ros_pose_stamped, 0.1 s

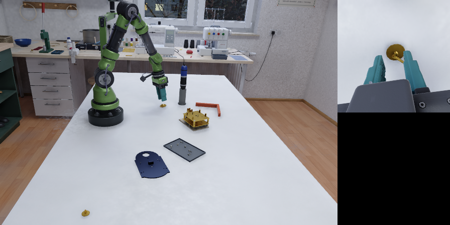R 281 184 49, 19 -4 -98, 41 -91 11, 32. Camera 222 -1189 571, 7 91 -41, 100 -5 4
pose: {position: {x: 0.2810, y: 0.1841, z: 0.0488}, orientation: {x: 0.972, y: 0.213, z: 0.090, w: 0.039}}
gripper: {position: 0.0322}

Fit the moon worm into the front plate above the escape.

pose: {position: {x: 0.2784, y: 0.1822, z: 0.0480}, orientation: {x: 0.935, y: 0.346, z: 0.058, w: 0.048}}
